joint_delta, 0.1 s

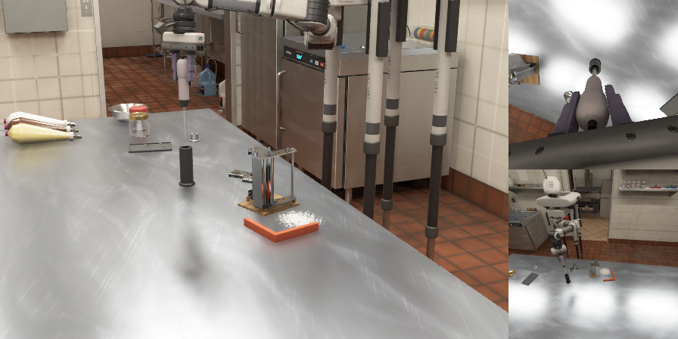R joints -65 106 85 81 80 94 123, 783 239 317, 7 7 -100, 64 -77 -1, 35. Torso joints 668. Base. Camera 1283 2101 648, -34 -89 -30, -93 36 -1

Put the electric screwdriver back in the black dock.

R499501499501499500500465 B500500500
